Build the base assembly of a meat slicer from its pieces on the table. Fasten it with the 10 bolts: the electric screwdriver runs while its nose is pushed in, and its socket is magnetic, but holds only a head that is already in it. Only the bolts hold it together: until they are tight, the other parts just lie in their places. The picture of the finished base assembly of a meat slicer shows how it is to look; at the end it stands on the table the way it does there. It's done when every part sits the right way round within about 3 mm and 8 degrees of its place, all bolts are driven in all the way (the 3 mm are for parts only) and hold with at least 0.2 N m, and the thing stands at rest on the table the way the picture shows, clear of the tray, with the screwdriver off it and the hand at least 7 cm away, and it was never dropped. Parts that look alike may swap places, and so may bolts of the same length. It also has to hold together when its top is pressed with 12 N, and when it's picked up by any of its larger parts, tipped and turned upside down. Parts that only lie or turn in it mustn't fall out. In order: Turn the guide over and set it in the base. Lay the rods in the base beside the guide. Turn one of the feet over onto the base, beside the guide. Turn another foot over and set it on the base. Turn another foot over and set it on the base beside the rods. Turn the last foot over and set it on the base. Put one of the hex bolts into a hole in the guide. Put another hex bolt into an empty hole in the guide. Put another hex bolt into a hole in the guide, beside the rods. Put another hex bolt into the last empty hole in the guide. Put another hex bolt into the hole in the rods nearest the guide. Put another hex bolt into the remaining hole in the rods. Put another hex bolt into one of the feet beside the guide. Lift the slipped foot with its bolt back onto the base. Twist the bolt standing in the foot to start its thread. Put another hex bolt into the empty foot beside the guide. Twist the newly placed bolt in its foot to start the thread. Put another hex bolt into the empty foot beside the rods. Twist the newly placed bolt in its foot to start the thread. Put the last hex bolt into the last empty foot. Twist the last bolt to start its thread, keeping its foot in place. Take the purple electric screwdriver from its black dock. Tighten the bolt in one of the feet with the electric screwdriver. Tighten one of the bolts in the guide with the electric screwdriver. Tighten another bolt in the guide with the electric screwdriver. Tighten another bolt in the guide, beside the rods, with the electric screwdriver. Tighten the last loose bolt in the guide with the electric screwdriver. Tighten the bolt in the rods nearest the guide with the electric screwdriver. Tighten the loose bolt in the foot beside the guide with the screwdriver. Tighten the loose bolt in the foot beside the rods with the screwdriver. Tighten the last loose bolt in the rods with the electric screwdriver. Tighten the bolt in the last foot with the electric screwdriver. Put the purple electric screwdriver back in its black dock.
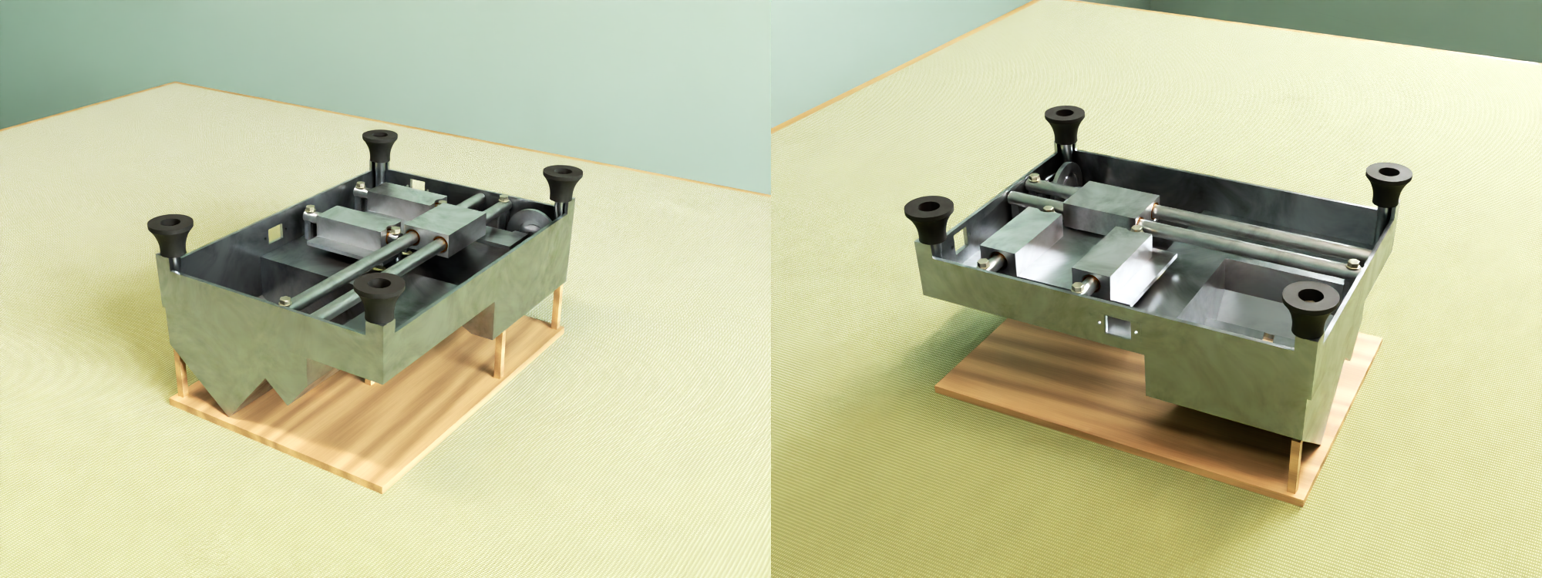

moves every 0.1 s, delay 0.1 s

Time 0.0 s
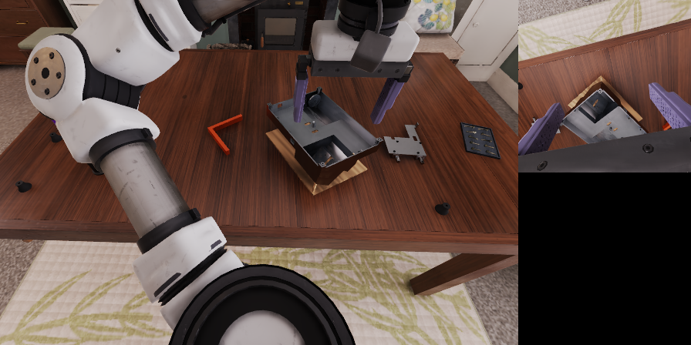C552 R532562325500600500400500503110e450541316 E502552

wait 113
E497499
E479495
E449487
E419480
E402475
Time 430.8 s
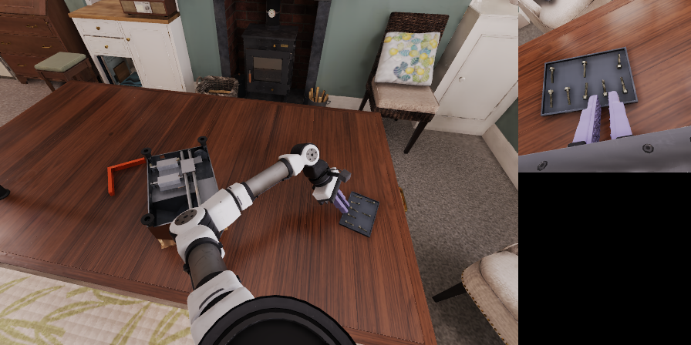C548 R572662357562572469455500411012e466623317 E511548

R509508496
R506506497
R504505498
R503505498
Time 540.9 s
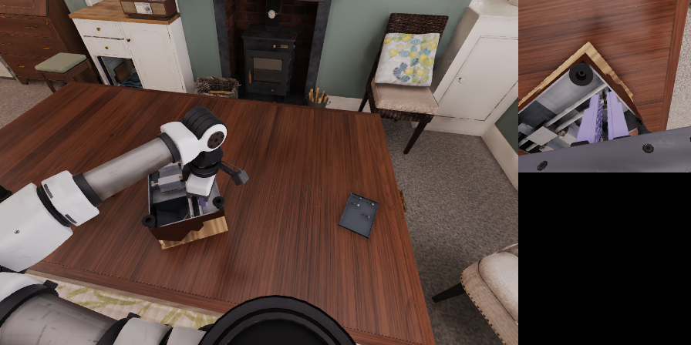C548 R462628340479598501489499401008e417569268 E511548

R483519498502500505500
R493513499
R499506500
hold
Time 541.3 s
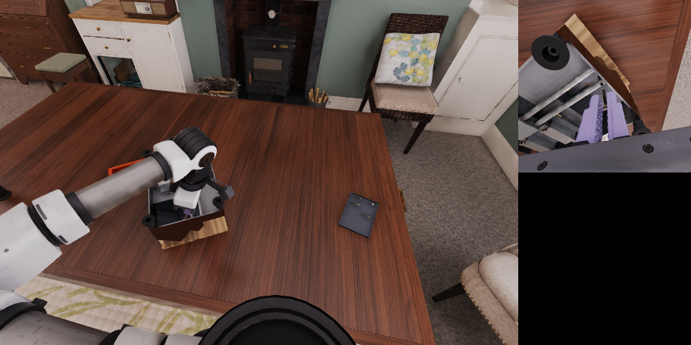C548 R455635339473596503490500401008e416571265 E511548

hold
hold
R500500500
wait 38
R500501500
R501503501
R501505501
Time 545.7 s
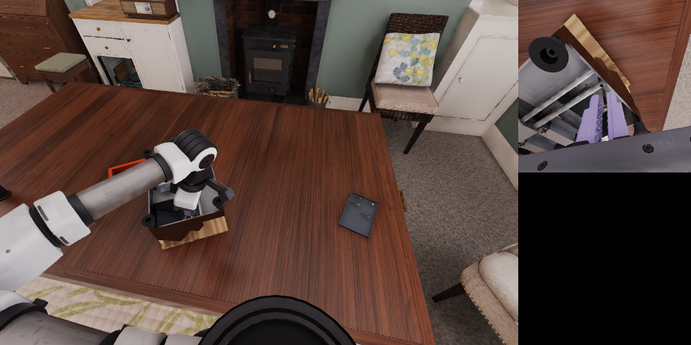C548 R456636339473596503490500401008e416571265 E511548

R501505501
R500504500500499500500
R500503500
R499503500500500502500
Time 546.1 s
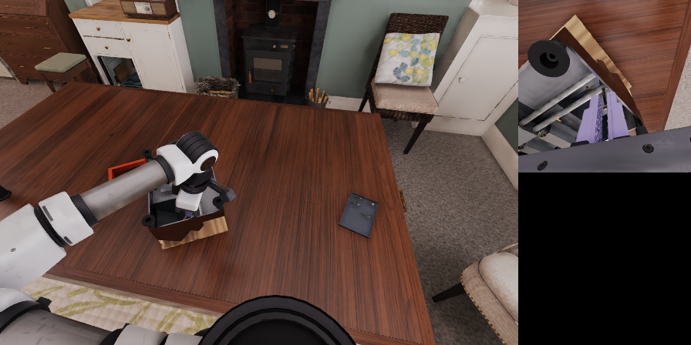C548 R456637340473596503490500400008e416572266 E511548

R498502500500500504500
R498501500501500508500
R500501499501500510500
R500501500501500512500
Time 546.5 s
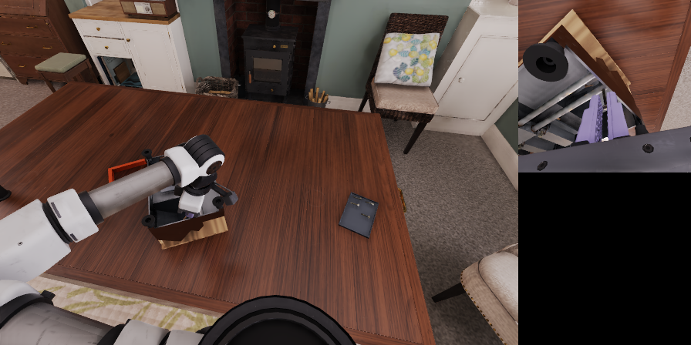C548 R455638340463593504490500400008e417570270 E511548

R501501500501500513500
R501501500501500513500e510482525
R502501500501500513500e513475528
R502501499501500513500e516475529
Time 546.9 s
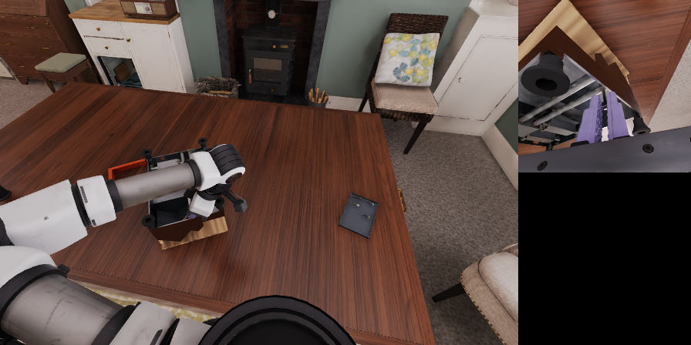C548 R456639340446584505490500400008e421563280 E511548

R502502499501500511500e515481525
R501502499501500508500e512486519
R501501499500500505500
R501502499
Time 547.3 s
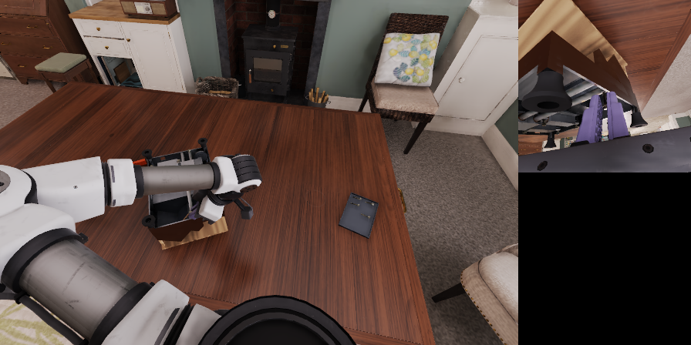C548 R457640339436576507490500401008e426557289 E511548

hold
hold
hold
hold
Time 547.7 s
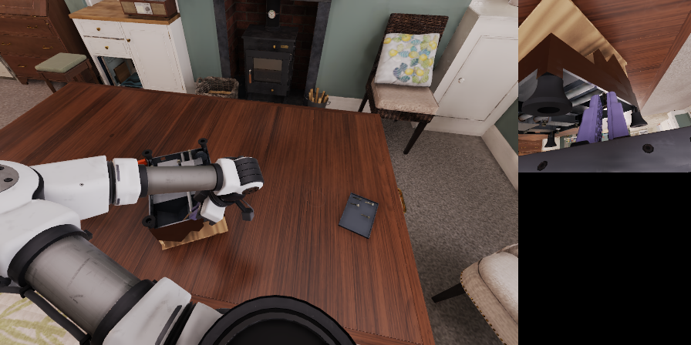C548 R457640339436576507490500401008e426557289 E511548

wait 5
R500501500500500499515
R500501500500500499504
hold
hold
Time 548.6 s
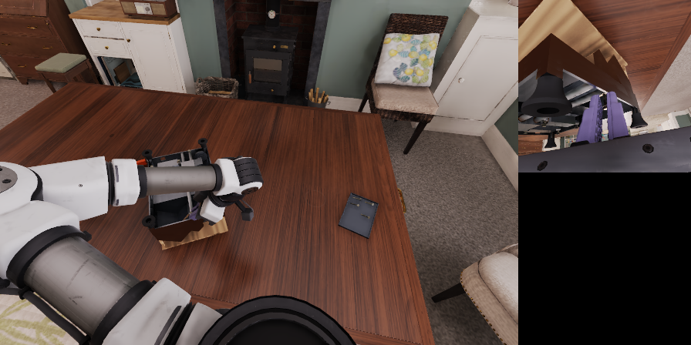C548 R457640339436577507490500401022e426557289 E511548

hold
hold
hold
hold
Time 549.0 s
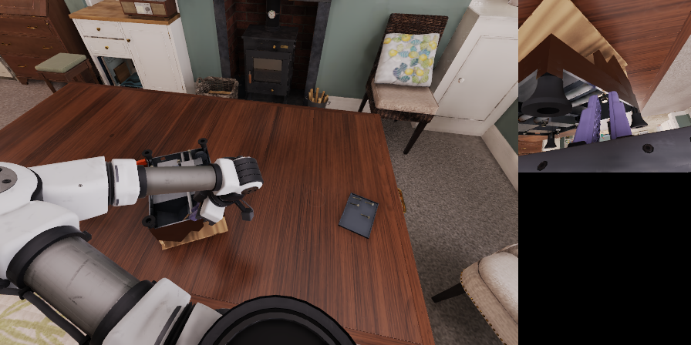C548 R457640339436577507490500401012e426557289 E511548

hold
hold
hold
hold
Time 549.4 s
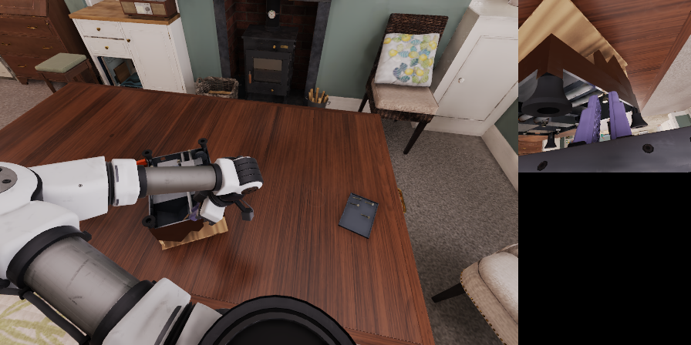C548 R457640339436577507490500401012e426557289 E511548

hold
hold
hold
hold
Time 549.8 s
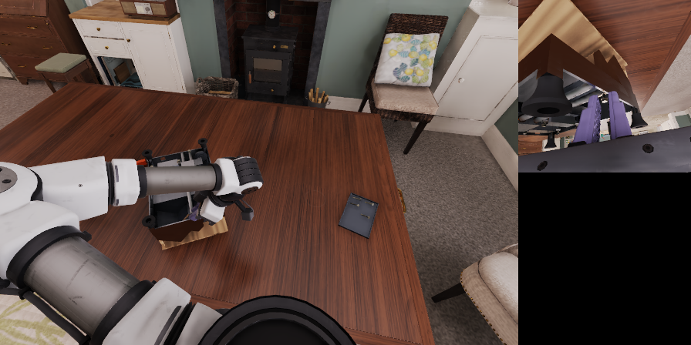C548 R457640339436577507490500401012e426557289 E511548

hold
hold
hold
hold
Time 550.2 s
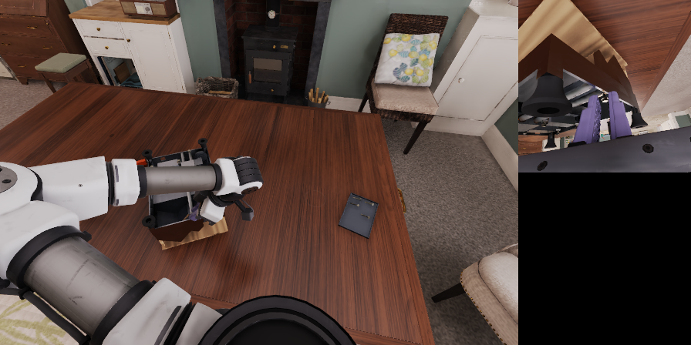C548 R457640339436577507490500401012e426557289 E511548

hold
hold
hold
hold
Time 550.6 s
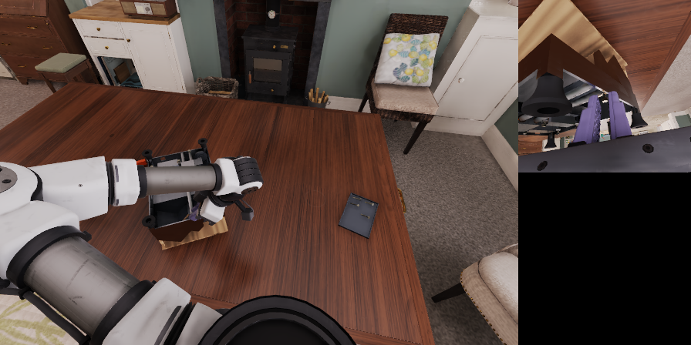C548 R457640339436577507490500401012e426557289 E511548

hold
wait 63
R501498500
R501496500
R504490500500499500500
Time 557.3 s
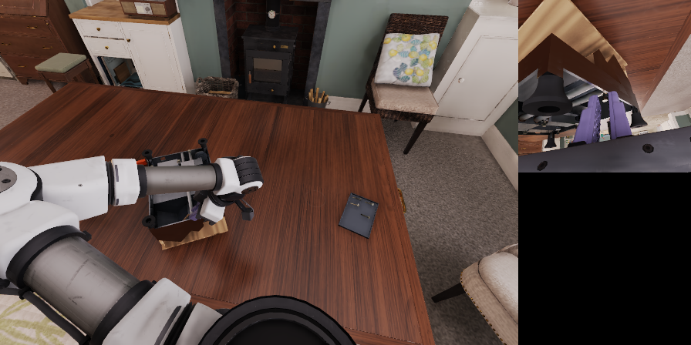C548 R457640339436577507490500401012e426557289 E511548

R509484500500498499500
R517477500500494496500
R525472499499489493500
R533469499500484491500e512484510
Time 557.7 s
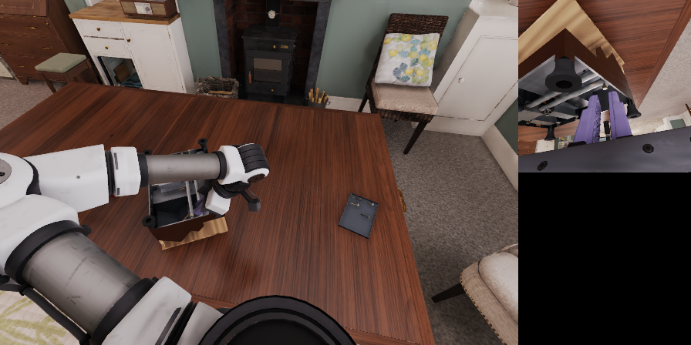C548 R464630339440580501499500400012e428554290 E511548

R538469499501481489500e515478511
R543474499502478487500
R548482499503476485500
R553492501505474484500
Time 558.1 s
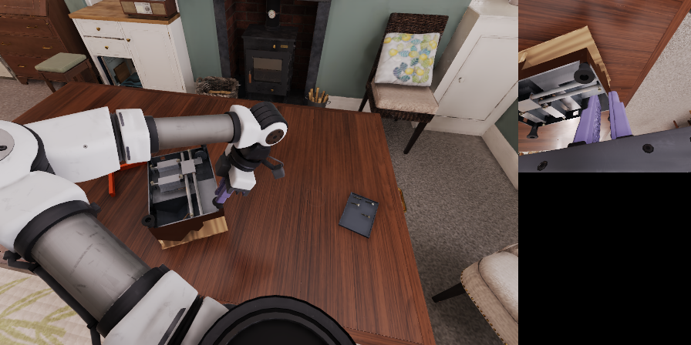C548 R482618339458590488530501405012e433548296 E511548

R557498503507472484500
R558501504509471484500
R557501504510471484500e505513513
R555501504512471486500e505515513
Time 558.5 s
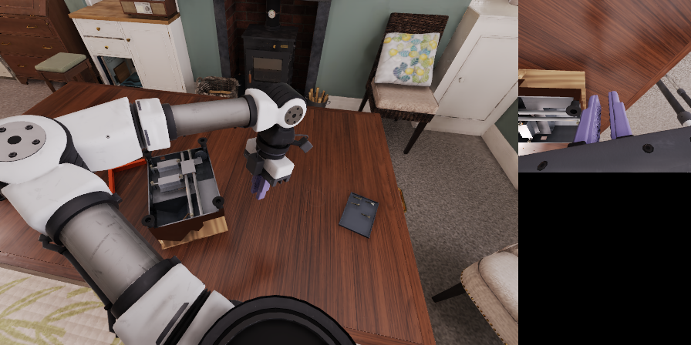C548 R509618341489599489570500428012e436552303 E511548

R555501504513471487500
R555502506515472489500
R554502507516472490500
R554502508517471492500
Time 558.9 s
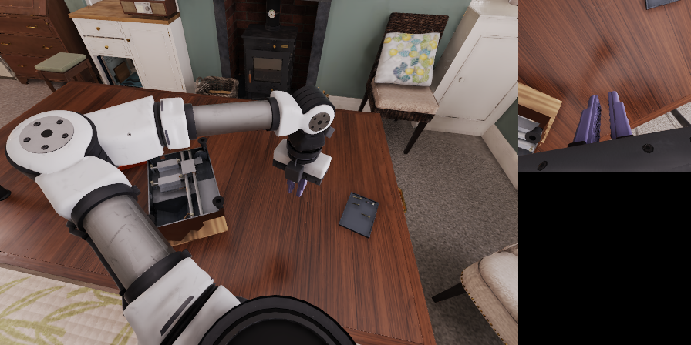C548 R529618343503600507591500458012e442553310 E511548

R552502508518471494500e538485528
R552502507519472496500e548487533
R551500507519472497500e559494537
R548504507518473499500e566508539
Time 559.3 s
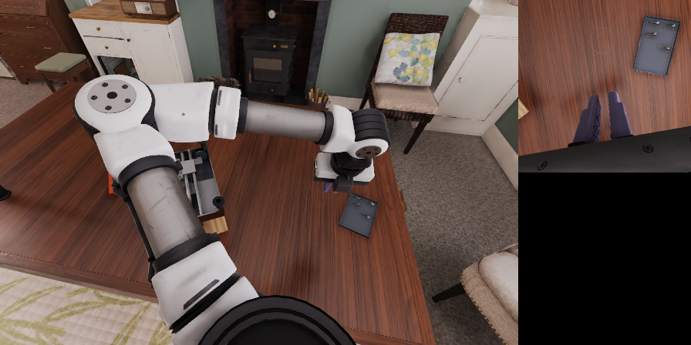C548 R551618346500594533600500500012e462548323 E511548

R543512506516475501500
R538523505514477502500e574511527
R534530505513479503500
R532536504512480504500e574514512
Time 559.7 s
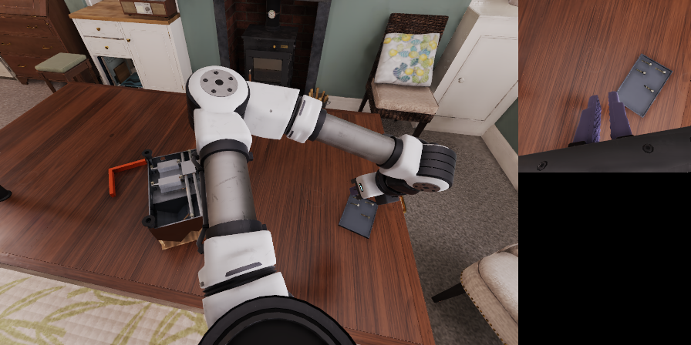C548 R567628348482585550594500534012e493554336 E511548

R530538505512481505500
R530536504511481506500
R531535502510481506500
R531536501509482507500e569531489
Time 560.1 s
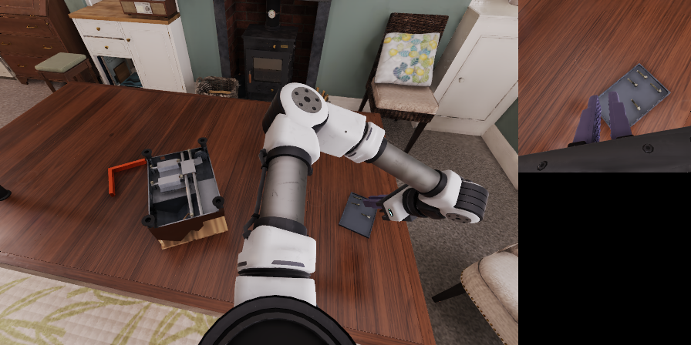C548 R581642350460574554581500559012e523564337 E511548

R530537501509482508500
R529535500509482508500
R527533499507483507500
R521526500505487506500e545527473
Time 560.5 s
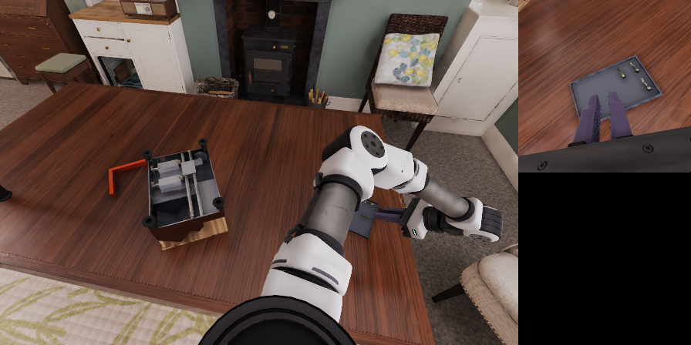C548 R593658350438562549562500578012e550581327 E511548

R514517500503492504500
R508508501502496502500
hold
hold
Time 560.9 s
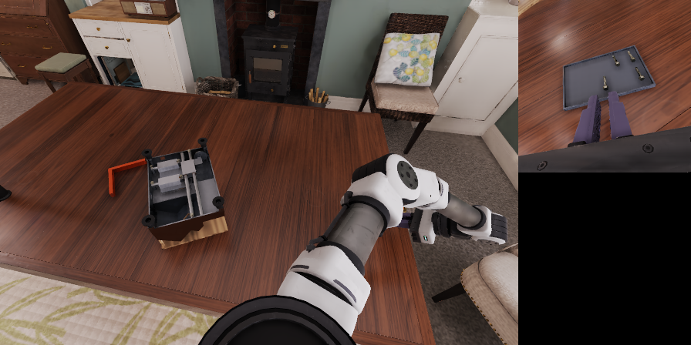C548 R597662350432557546555499583012e559585321 E511548

hold
hold
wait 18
R499501501
R497502503
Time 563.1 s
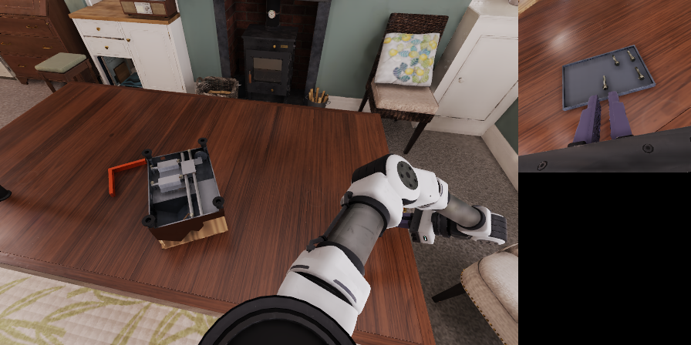C548 R597662350432557546556499583012e558585322 E511548

R492504506500501500500
R488506509
R486507510500501500500
R487508510499501500500
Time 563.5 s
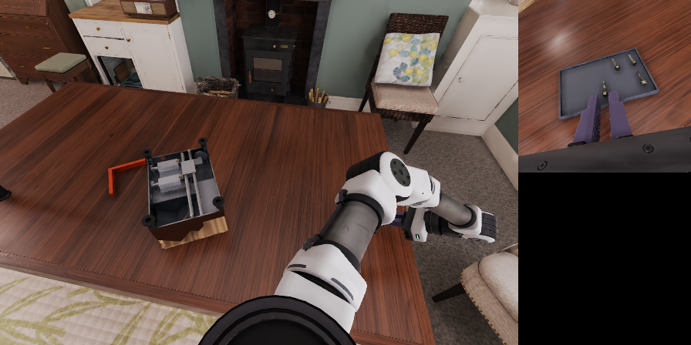C548 R592665354433557547557500582012e555585324 E511548

R490507507e494498504
R493505504
R497503502
R498503502
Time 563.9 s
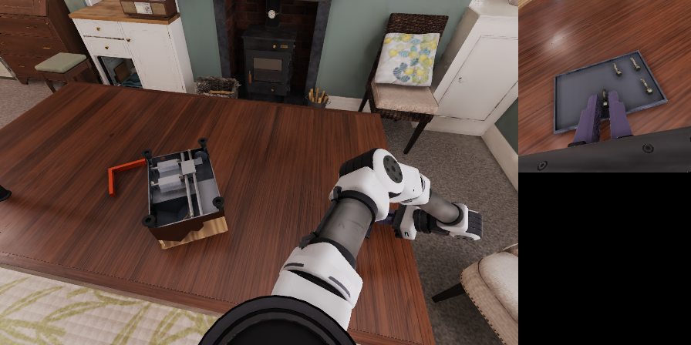C548 R589667356433558547557500582012e553585325 E511548

R498503501
hold
hold
R500500500500500500488
hold
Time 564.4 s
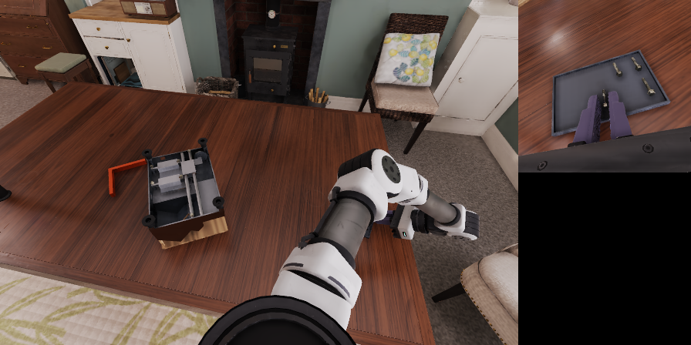C548 R589667356433558547557500582012e553585325 E511548

hold
hold
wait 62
R500498500
R500496500
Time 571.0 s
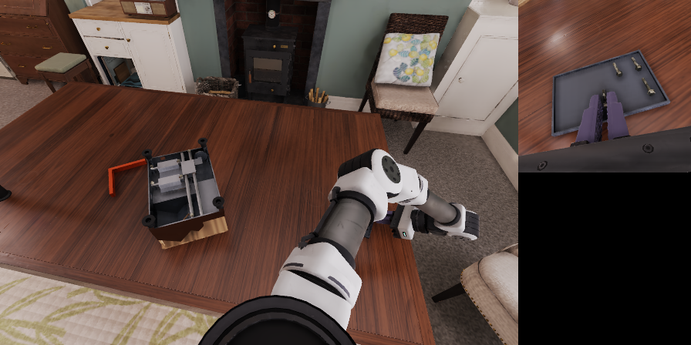C548 R589667356433558547557500582008e553585325 E511548

R496492501500499499500
R490487502
R480485504498496497500
R469485506497493496500
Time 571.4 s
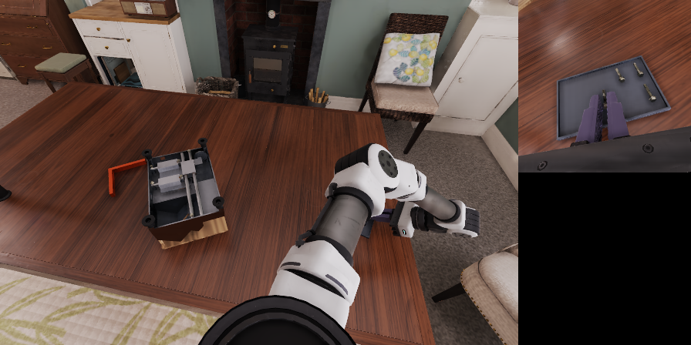C548 R586663356433559546556500583008e547581329 E511548

R459485508497491495500
R454486508497491494500
R453486509496491494500
R452485509496490494500
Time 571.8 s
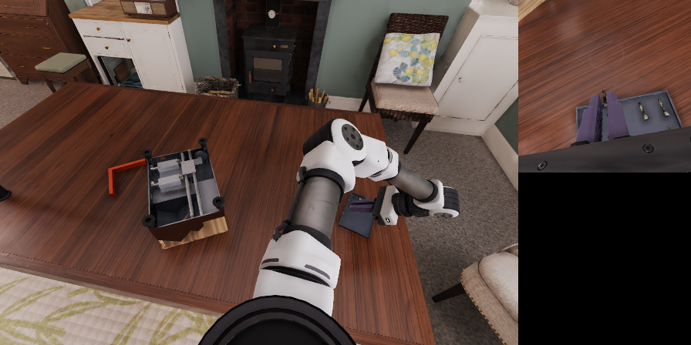C548 R569657359434566535546499589008e527572337 E511548

R452485509497490494500
R453486509497490493500
R454486509498490493500
R454486509498490493500
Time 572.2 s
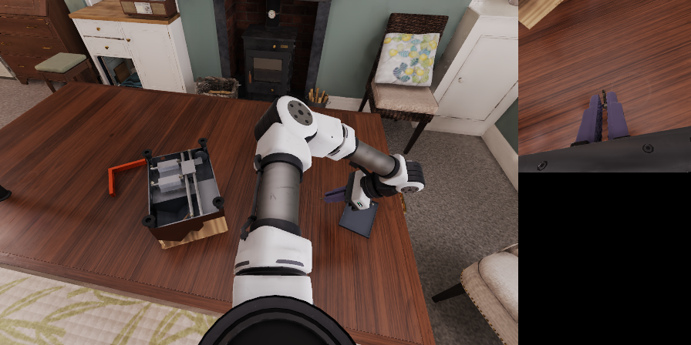C548 R546650364437575521531499595008e504564339 E511548

R454486509498490494500
R455486509498490494500
R455487509498491493500
R453487510499491493500
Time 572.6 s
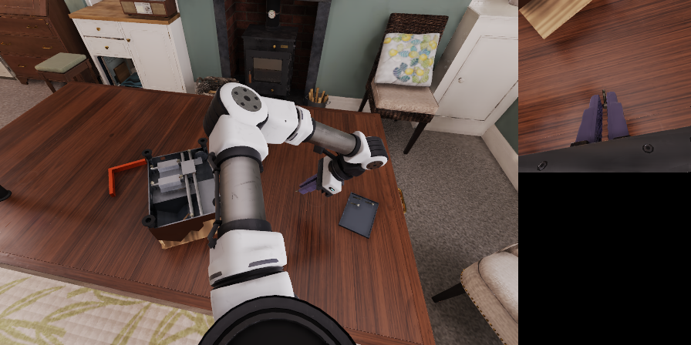C548 R529645367442581511518499598008e483558335 E511548

R452487510499490493500
R452486510499490493500
R453487509500490493500
R453487509500490493500
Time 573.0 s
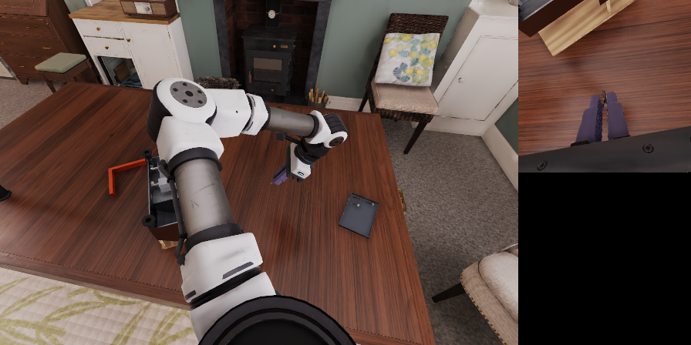C548 R508639371450587502504499600008e465553326 E511548

R453489508500489493500
R453491509501487493500
R453493510501486493500
R452493510501486493500
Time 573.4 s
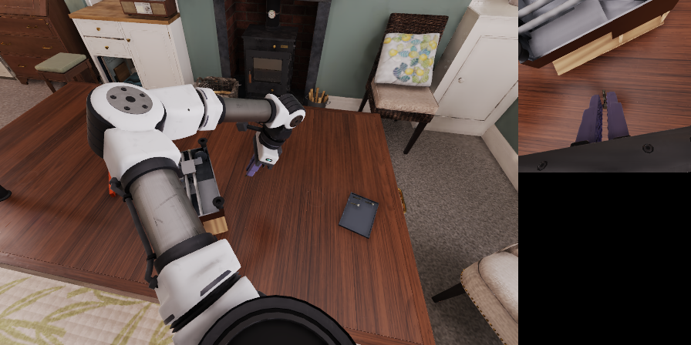C548 R488635375460592495486499599008e451551317 E511548

R452493510502486492500
R453492511503486493500e476506480
R454492511503486493500
R455493511503486493500
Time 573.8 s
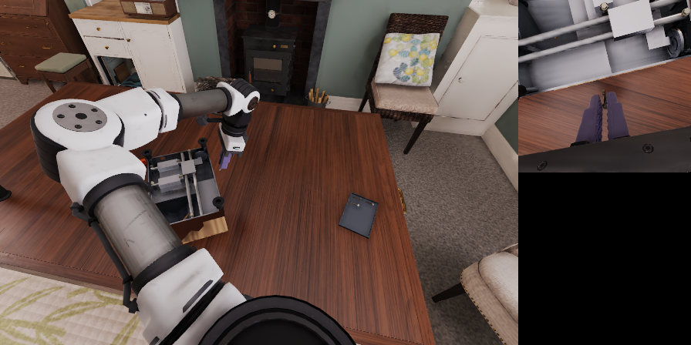C548 R468632379472596491466499594008e441553308 E511548

R454493511503486494500
R454493511504486494500
R453493511504486494500
R452494511505486494500
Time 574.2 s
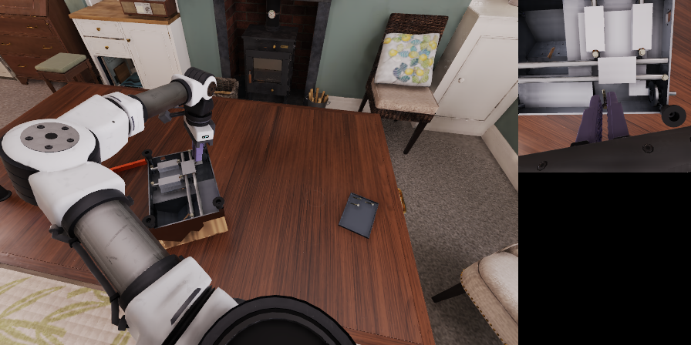C548 R448629384484598491447499585008e435556303 E511548

R451494512505486494500
R451494512505486494500
R453494512505486495500
R454494512506486496500
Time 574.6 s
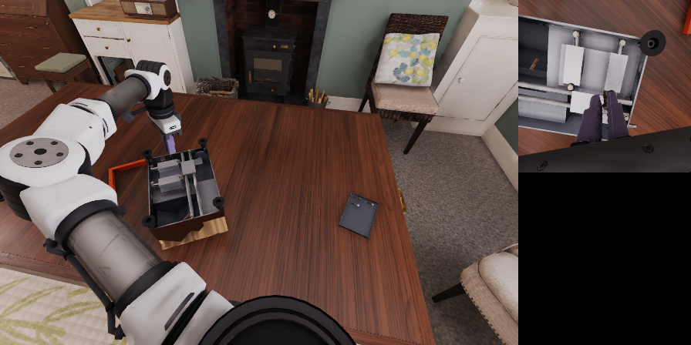C548 R427626389495600495430500571008e434560302 E511548

R460498511505488497500
R470503509504491498500
R482506506503495499500
R490505503
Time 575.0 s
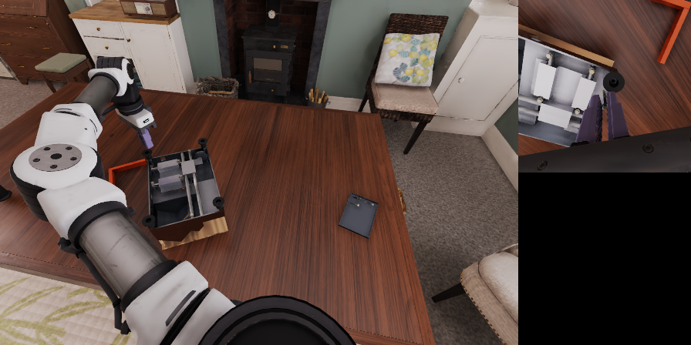C548 R412626393500600501419499559008e435565305 E511548

R497503501500499500500
hold
R500501500500500500500
hold
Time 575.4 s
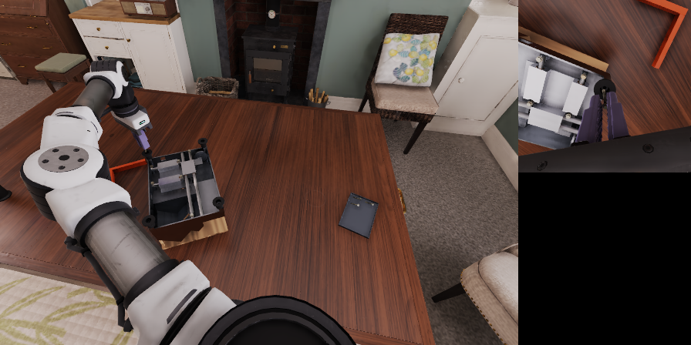C548 R411627393500600502419499558008e435565306 E511548

R500500500
hold
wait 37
R500501500
R500502500
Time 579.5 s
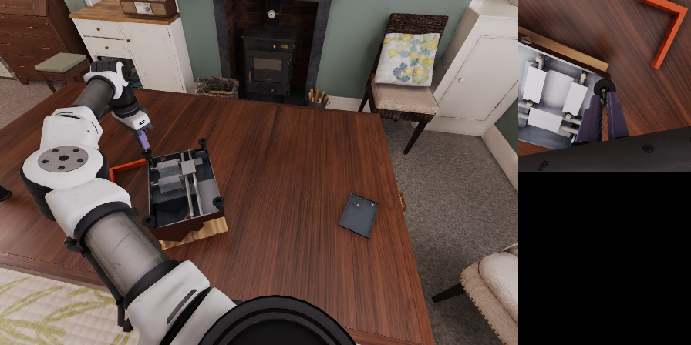C548 R411627393500600502419499558008e435565306 E511548

R500504501
R499505501
R499505501
R500505500
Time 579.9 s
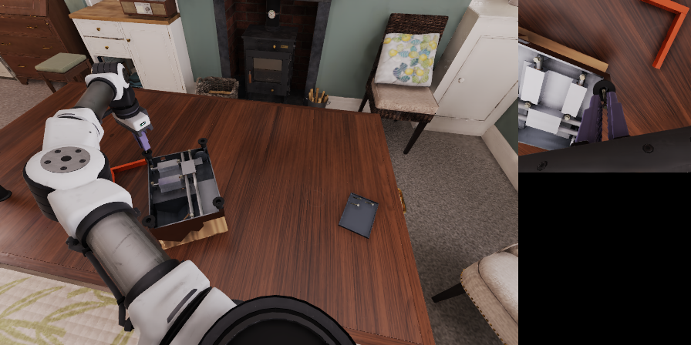C548 R410629393500600502419499558008e435567306 E511548

R500505500
R500504500
R500502501501500500500
R500501501502500499500
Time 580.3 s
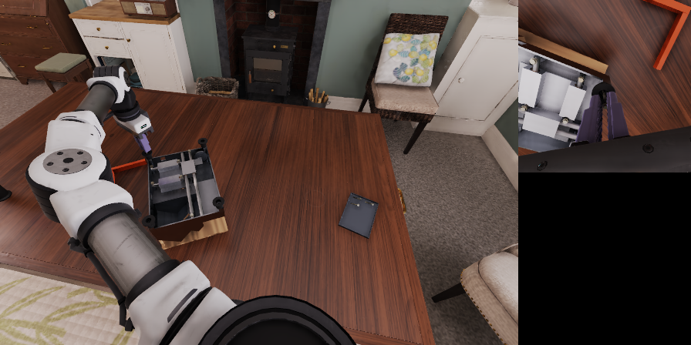C548 R410631394500600502419498558008e435567306 E511548

R500501500
R501501500502500499500
R501501500502500498500
R500500499503500497500
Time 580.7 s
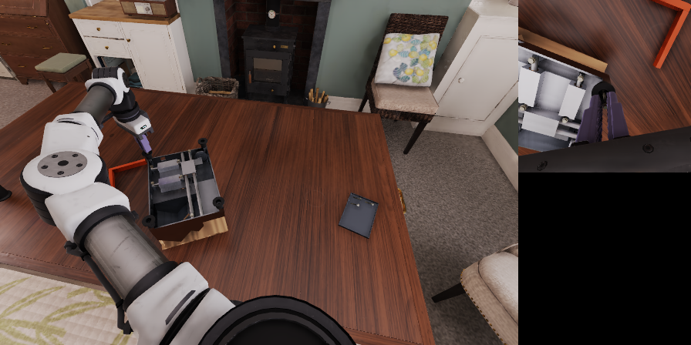C548 R411631394501600505419498558008e434567304 E511548

R499500499504500497500
R499500500504500497500
R499501500505500496500
R499501499508500494500
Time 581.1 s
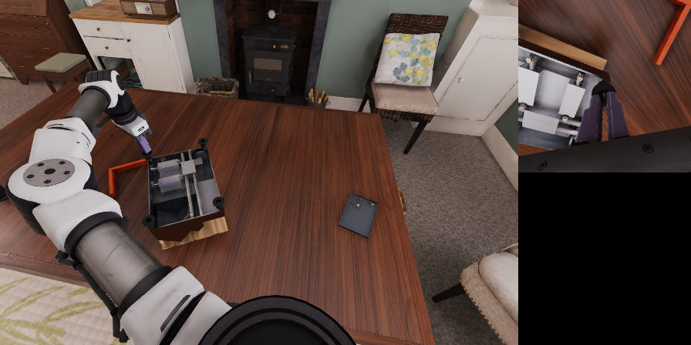C548 R410631394506599511419499558008e431568300 E511548

R499501498511500492500
R498501498512500491500
R498501498513500491500
R499501498513500491500
